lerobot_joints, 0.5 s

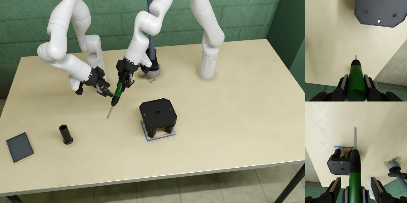R joints -3 18 12 101 146 -83 131, 412 -244 282, -15 55 -82, -97 -26 0, 60. L joints 77 30 40 83 -39 56 -132, 398 -184 286, 12 -42 -90, 96 26 1, 31. Camera 1292 -143 1121, -68 7 -73, 12 99 -1
{"right_j1.pos": -2.9, "right_j2.pos": 18.2, "right_j3.pos": 12.1, "right_j4.pos": 100.8, "right_j5.pos": 146.4, "right_j6.pos": -82.7, "right_j7.pos": 130.8, "right_grip.pos": 70, "left_j1.pos": 76.8, "left_j2.pos": 29.9, "left_j3.pos": 40.4, "left_j4.pos": 82.6, "left_j5.pos": -38.9, "left_j6.pos": 55.6, "left_j7.pos": -131.8, "left_grip.pos": 37}

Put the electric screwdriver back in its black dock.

{"right_j1.pos": -1.1, "right_j2.pos": 19.4, "right_j3.pos": 10.8, "right_j4.pos": 105.4, "right_j5.pos": 144.8, "right_j6.pos": -76.5, "right_j7.pos": 131.8, "right_grip.pos": 70, "left_j1.pos": 76.8, "left_j2.pos": 29.7, "left_j3.pos": 40.4, "left_j4.pos": 82.7, "left_j5.pos": -39.0, "left_j6.pos": 55.5, "left_j7.pos": -131.7, "left_grip.pos": 0}
